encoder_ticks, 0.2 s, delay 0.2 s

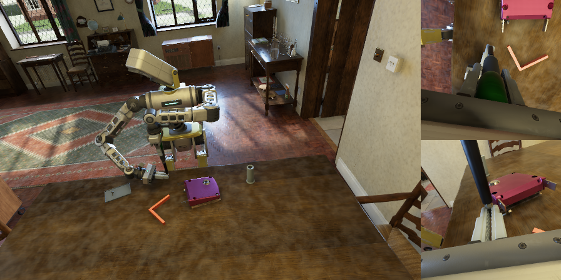R joints 19 53 -54 101 -37 39 -105, 367 -85 95, 15 97 -19, 99 -16 -1, 5. L joints 95 1 -83 90 -84 97 -5, 370 -76 273, -1 1 -100, 100 -8 -1, 34. Torso joints 422. Base. Camera 1372 162 987, -82 2 -57, 10 99 -11
2260,2656,1435,3196,1623,2495,854,5,3132,2060,1103,3068,1088,3156,1986,34,422,0,0,2048

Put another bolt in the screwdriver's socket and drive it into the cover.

2261,2659,1435,3200,1623,2494,858,4,3133,2060,1103,3068,1089,3157,1986,24,422,0,0,2048
